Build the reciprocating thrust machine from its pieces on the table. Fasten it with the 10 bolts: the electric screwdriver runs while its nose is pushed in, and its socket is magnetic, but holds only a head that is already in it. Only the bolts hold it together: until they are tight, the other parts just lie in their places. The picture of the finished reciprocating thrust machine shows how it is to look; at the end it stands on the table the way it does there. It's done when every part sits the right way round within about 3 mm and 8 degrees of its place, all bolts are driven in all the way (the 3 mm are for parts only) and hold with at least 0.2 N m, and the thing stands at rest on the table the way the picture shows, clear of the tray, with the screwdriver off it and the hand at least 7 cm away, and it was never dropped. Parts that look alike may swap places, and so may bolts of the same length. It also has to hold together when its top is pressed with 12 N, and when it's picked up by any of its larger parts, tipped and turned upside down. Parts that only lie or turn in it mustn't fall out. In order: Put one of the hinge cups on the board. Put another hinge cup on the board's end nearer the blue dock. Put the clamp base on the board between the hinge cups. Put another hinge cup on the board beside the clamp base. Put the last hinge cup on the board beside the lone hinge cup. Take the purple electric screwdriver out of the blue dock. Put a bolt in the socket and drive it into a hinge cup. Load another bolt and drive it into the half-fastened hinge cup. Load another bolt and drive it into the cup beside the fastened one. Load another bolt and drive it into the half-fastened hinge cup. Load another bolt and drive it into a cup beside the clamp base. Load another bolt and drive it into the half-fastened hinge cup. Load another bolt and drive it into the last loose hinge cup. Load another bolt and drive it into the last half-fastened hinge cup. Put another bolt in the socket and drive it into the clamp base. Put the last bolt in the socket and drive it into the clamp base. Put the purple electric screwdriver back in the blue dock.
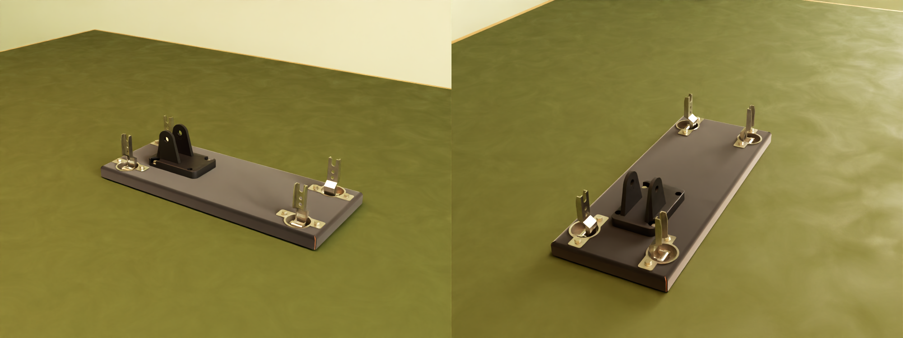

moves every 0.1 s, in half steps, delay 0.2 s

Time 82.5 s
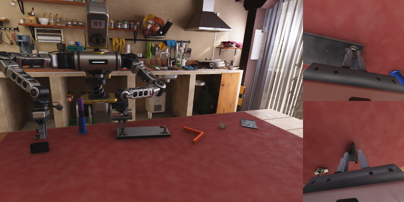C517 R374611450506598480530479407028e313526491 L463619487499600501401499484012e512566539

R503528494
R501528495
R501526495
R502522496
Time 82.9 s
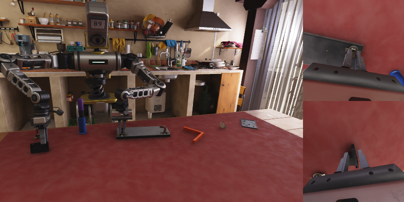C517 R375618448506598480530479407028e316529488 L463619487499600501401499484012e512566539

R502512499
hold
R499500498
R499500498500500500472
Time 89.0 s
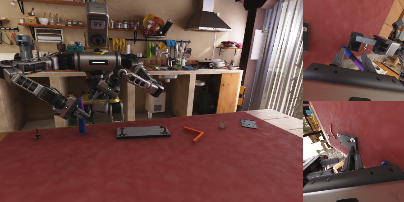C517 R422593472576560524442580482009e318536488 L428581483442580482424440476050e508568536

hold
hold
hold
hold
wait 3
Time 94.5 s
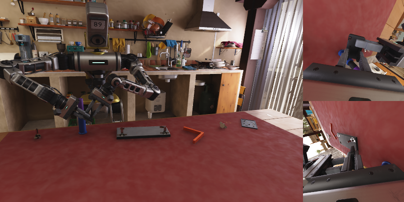C517 R422593472576560524443580482009e318536488 L421590480442580481424439476031e503572535

L500500500500500500490
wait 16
R500500500500500500518
hold
hold
hold
hold
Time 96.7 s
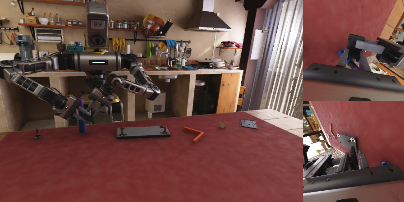C517 R422593472576560524442580482027e318536488 L421590480442580481424439476030e503572535

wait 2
R492494498
R480484493
R462472487501502502500
R447464485504502502505
R430470488510510513500 L512502505506492499500
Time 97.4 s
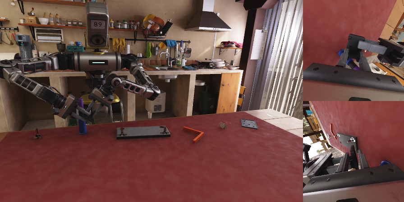C517 R420591472576560524442580482027e316535489 L421590480442580481424439476030e503572535

R418484495517520525500 L528506512518480494500
R412502505524532537500e459466538 L551514519528466488500
R411520515529542546500 L572520528537452483500e531488514
R413530518531550549500e470478536 L585524534540442481500
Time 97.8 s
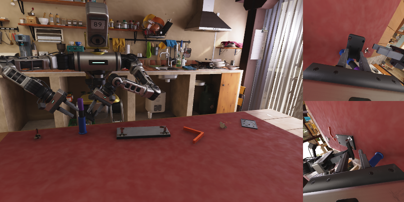C517 R405585469572566522434575493032e307531496 L424591481445582482425443467030e504572536

R412536519528554548500 L589524534539436480500
R411530517521554548500 L593518532535432477500
R411532517518556547500 L592522534534432475500
R412528516515560545500 L592522534529430474500
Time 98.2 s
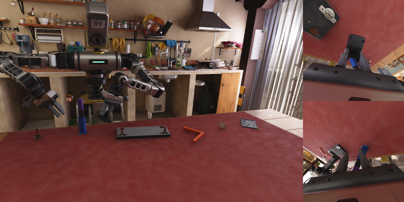C517 R386591472553583516418546534032e300526504 L441595488464592488442467425030e511569541

R411530517510564545500 L590524535523428472500e537480520
R411530517505564544500 L581530531517436474500
R412530516501564541500 L567536523513448479500
R423532515500556535500 L542546517510464485500
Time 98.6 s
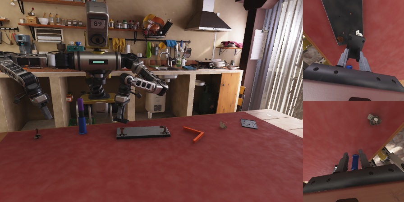C517 R366597477527596508432513572032e294528513 L461600495487599495486494401030e518566546

R439540515497544527500 L521556508504480491500
R461542509497528515500 L508554502
R481534504498512508500 L502542499499498498500
R494522501 L499526498e499502503
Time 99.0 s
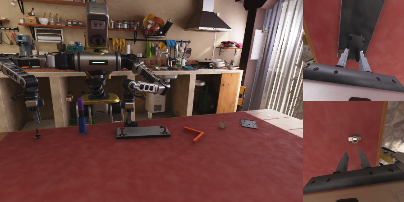C517 R349606480503600501468500595032e291531520 L472612499500600501515501401030e520569551

R500510500500500500500
hold
L500500500
hold
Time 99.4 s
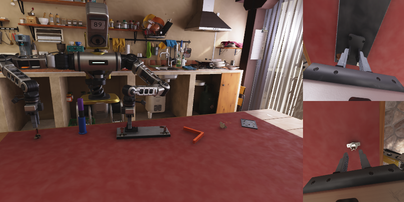C517 R347610480501600500471500596032e291531519 L472617499501600500516500401030e520569552

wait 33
L500502500501500502500
L503504501
L503506501
L501506502
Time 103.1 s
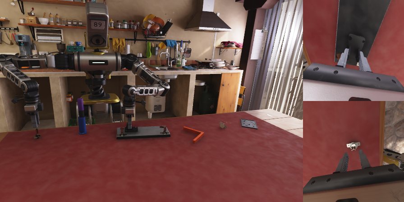C517 R347610480501600500471500596032e291531519 L472617499500600501515501401030e520569552

L501506502
L500504500
L500504500
L498504501
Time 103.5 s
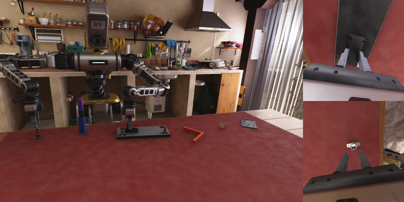C517 R347610480501600500471500596032e291531519 L472618499500600501515501401030e520569553

hold
L500504500
hold
hold
hold
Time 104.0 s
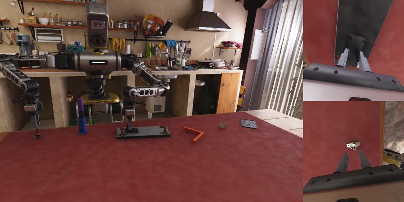C517 R347610481501600500471500596032e291531519 L472619499500600501516501401030e520570553

hold
hold
hold
hold
hold
hold
hold
hold
hold
hold
hold
hold
hold
hold
hold
hold
hold
L500502500500500500500
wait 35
R500504500500502500500
R498514501500508500500
R496524500499510498500
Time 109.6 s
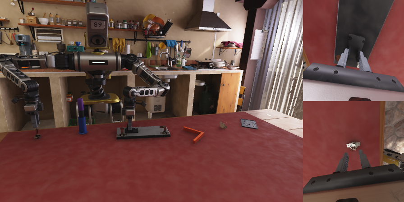C517 R347610481501600500471500596032e291531519 L472619499500600500516500401030e520570553

R497528502499506498500
R499528503500504500500
R503526501
R502526499
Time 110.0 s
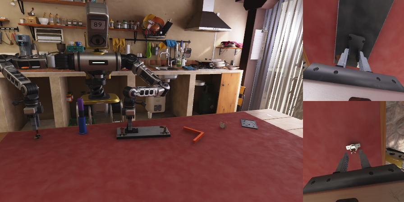C517 R347614481502600500476500597032e291531519 L472619499500600500516500401030e520570553

R500524500
R500520500
hold
hold
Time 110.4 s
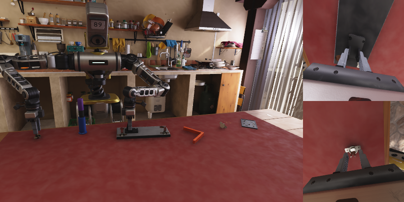C517 R347620481501600500477500597032e293532516 L472619499500600500516501401030e520570553

R500500500500500500468
hold
R500500500
hold
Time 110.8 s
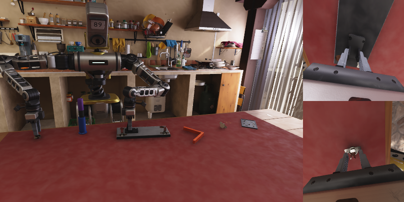C517 R347621481501600500477500597032e293532515 L472619499500600500516500401030e520570553

hold
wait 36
R500498500 L500502500500500500516
R499486498 L500500500
R499470498 L499496498
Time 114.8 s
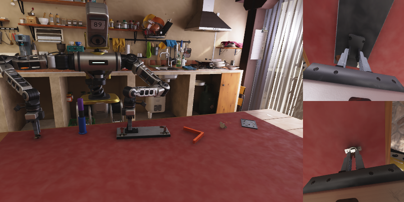C517 R347621481501600500477500597012e293532515 L472619499500600500516500401030e520570553

R499448498
R500432496
R508424482
R519424466
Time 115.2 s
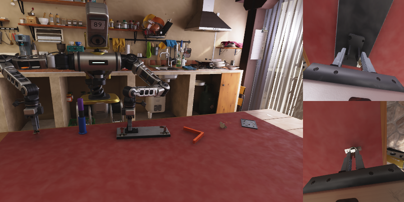C517 R347613481501600500477500597012e291531518 L472618499500600501516501401046e520570553

R532436444 L500488500
R543452431 L500470500
R546462424 L500452500
R544464425 L501438502
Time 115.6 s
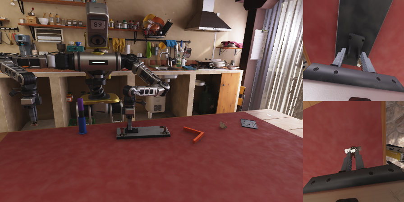C517 R352598471501600500477500597012e293529515 L472616499500600500516500401046e520570552

R541468432 L510430508e515468489
R536472439 L521430516501500497500e529450497
R528478453 L536434525e539440515
R519486466 L548438535e546436536
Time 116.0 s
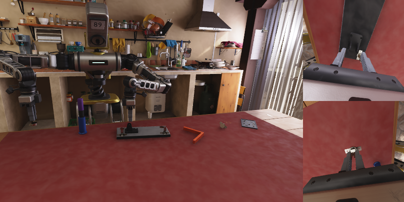C517 R361591456501600501477500597012e303525500 L473603500500600500516500401046e522565550

R510494482 L555440542501500502500
L558440545
R500500500 L561440545
R500500500 L561440545
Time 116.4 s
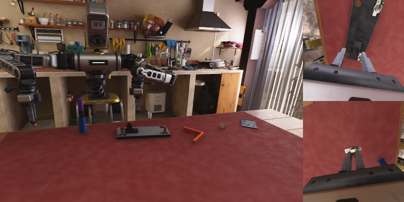C517 R365588450501600500477500597012e309523495 L484589508500600500516500401046e531552557

L562442543
L562444543
L556448541
L551454540
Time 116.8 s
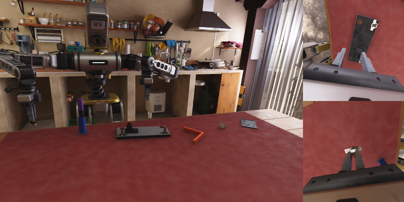C517 R365588450501600500477500597012e309523495 L497576518500600500516500401046e537543572

L539462531
L527472519
L515484510
hold
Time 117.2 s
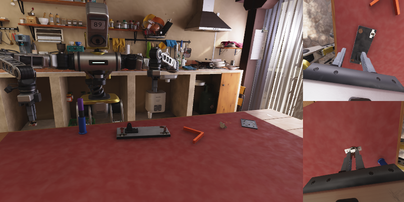C517 R365588450501600500477500597012e309523495 L507566526500600500516500401046e539536585

hold
hold
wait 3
B499500498
R494500501501502502500 L497500495500502500500 B498500492
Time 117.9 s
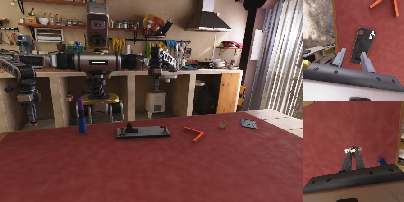C517 R365588450501600500477500597012e309523495 L508565526500600501516501401046e539535586

R484500505500504500500 L494500490500504500500 B496500485
R476500507500504500500 L490500483500504500500 B494500479
R474500511500504500500 L487500482500506500500 B492500473
R477500511500506500500 L489500481500506500500 B490500466
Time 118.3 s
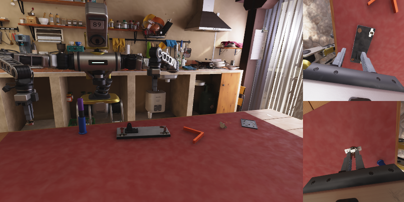C517 R358588453501600500482500598012e306523499 L506565523500600501511501401046e539535583

R475500512500506500500 L489500481500506500500 B489501460
R475500512500506500500 L487500482500506500500 B488501454
R478500513500506500500 L486500485500506500500 B486501449
R479500512500506500500 L485500486500504500500 B484500444
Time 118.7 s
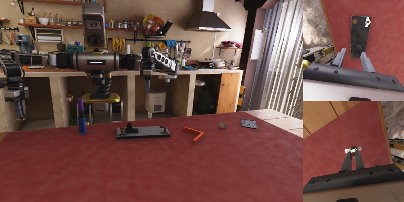C517 R339588466501600500496500600012e294524518 L495565513500600501496501400046e537537567

R480498514500504500500 L484498488500504500500e493498481 B483501439
R482498513500504500500 L486500487500504500500 B482501434
R485500514500504500500 L488500488498504501500 B481501431
R487502514500504500500 L488500491500504500500 B480501427
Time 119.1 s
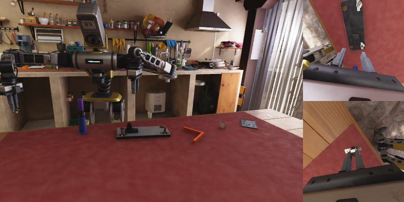C517 R314588490501600500518500598012e282525549 L477565503500600501475501403046e529538547

R489500513500504500500 L487498494500504500500 B479502424
R491498512 L490500494500504500500 B478502421
R493498511501502502500 L491500496 B477502420
R493500508 L490500499498502501500 B477501418
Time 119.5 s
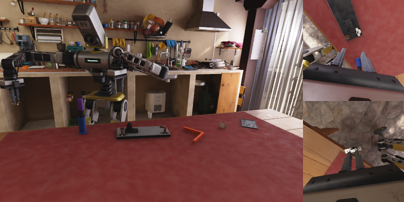C517 R291588531501600499545500589012e276525602 L450565496500600501448501415046e511539522

R495500507500502500500 L492500498 B477502416
R497500506 L495500499500502500500 B477502416
R500500504500502500500 B477502416
L500500500 B477502416
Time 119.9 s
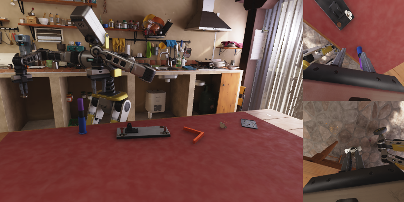C517 R280588574501600499567500574012e285526646 L424565498500600501427501431046e490539507

R500500500 B477502417
R501498497 L502500499 B477501419
R500498496502498499500 L504500500 B478501421
R500500493 L506500499500498500500 B479501424
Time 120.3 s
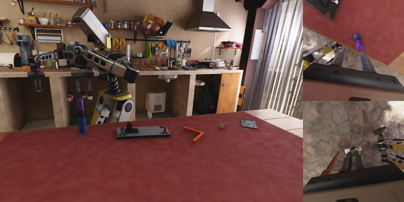C517 R282588616500600499584500554012e304526685 L402565507501600501412501452046e467539499

R500500488500498500500 L510500497 B480502427
R501500486 L511500496500498500500 B481502430
R499500487500498500500 L511500496498496501500 B482501434
R498500485500496500500 L511500496 B483501438
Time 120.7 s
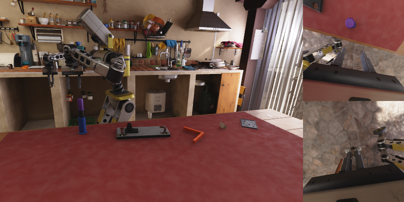C517 R290588646501600499593500538012e321525706 L388565516501600500405501470046e452539497

R495500484500496500500 L511500496500496500500 B484501443
R495500480500496500500 L515502494 B485501448
R494500478500496500500 L516502491500496500500 B487500453
R492500479500494500500 L517500490500494500500 B489500459
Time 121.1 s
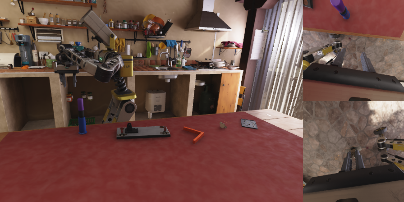C517 R302588671500600499597500523012e344525726 L378565527501600500401501485046e438538497

R491498477500494500500 L517500490 B491500465
R490498476500494500500 L518500487500496500500 B492500471
R489500474500496500500 L518500487500494500500 B493500478
R489500474500494500500 L519500489500494500500 B495500484
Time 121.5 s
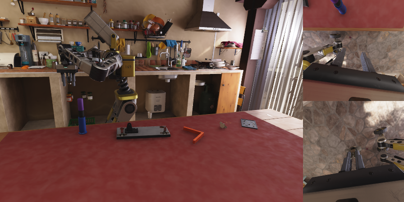C517 R310588683500600499599500515012e358524735 L374565533501600500400501493046e431537498

R489500474500494500500 L520500486502494499500 B498500491
R489500474500494500500 L520500486502494499500 B499500497
R489500474500494500500 L520500486500494500500 B494500504
R490500476500494500500 L521500488500494500500 B486500509
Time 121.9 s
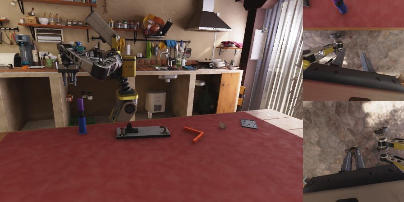C517 R312588683500600499599500515012e361524736 L376565534501600500400501493046e432536498

R493498476501494502500 L522498490500494500500 B478500515
R493498476e484490481 L520500491500494500500 B470500520
R493498476500496500500 L519500489 B462499526
R496498477498494501500 L520498491501496502500 B454498530
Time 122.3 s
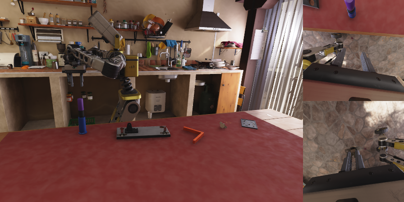C517 R316588674500600500597500523012e361523729 L393565531501600500401501483046e454533500

R497498479498494501500 L519498493499494503500 B448498535
R498500480 L518500494 B443498538
R498500480500498500500 L514500492500496500500 B439498542
R498500485500496500500 L513500495 B435498544
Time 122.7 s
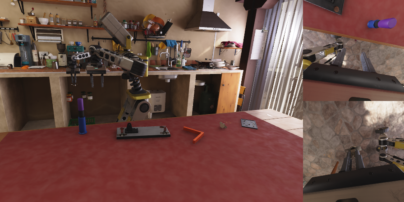C517 R329588664500600499594500535012e367522725 L424565531500600500404500472046e483531507

R499498487 L512500497500498500500 B432497546
R499498491 L511500498500498500500 B431497547
R499500494500498500500 B431497547
L502500499 B431497547
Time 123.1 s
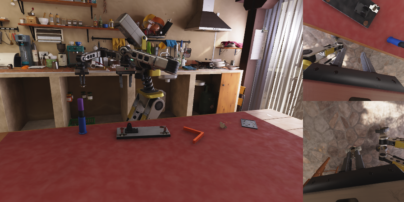C517 R353588655501600499587500549012e380522721 L467565539500600500410500457046e530529525

R500500500 B432497546
R500500504 L498498501 B435497544
R499500505498502501500 L494500501 B439498541
R496500509 L491500501 B443498538
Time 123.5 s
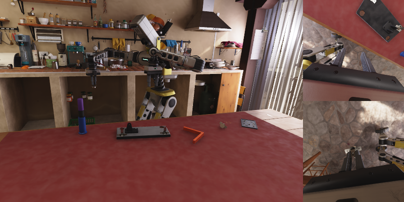C517 R382588652501600500578500563012e400522721 L514565555500600500418500443046e583529556

R497500511500502500500 L489500502501502497500 B448498535
R496500514502502499500 L487500501500504500500 B455498531
R495502515502504499500 L483500498500504500500 B462499526
R494502517500504500500 L483500498500504500500 B469500521
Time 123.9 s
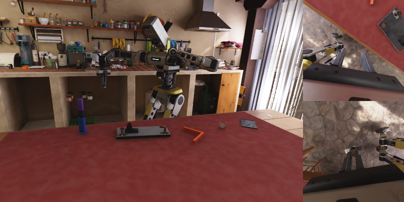C517 R400588654500600499572500569012e410522725 L538565570501600501423501436046e604530572

R493500520500504500500 L483500498500504500500 B477500516
R494500522500504500500 L480500498500504500500 B486500510
R493502523500506500500 L477502497500504500500
R492502521500506500500 L478502499501506497500
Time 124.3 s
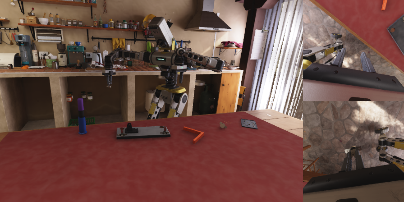C517 R409587660500600499570500571012e417522730 L550565579500600500425500434046e618532585

R494500517 L483500498
R497500511502502499500 L490500499500502500500
hold
R501500502500500500500
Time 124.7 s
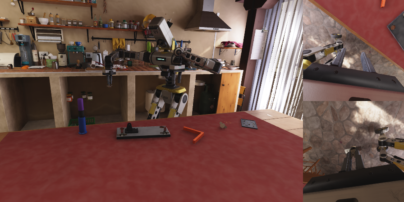C517 R408588664500600499572500569012e419523735 L547565579501600501423501436046e614535583

hold
hold
hold
hold
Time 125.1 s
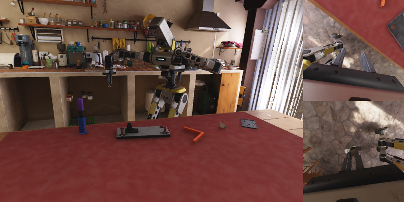C517 R408588664501600500572500569012e419523735 L547565579501600501423501437046e614535583

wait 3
R501500497 L503500501 B503500505
R502500487500498500500 L510500501500498500500 B510500515
R506500471500494500500 L521500500500494500500 B518500527
R509500460500490500500 L532502500500490500500 B525501538
R511500456500490500500 L537502504500490500500 B532502547
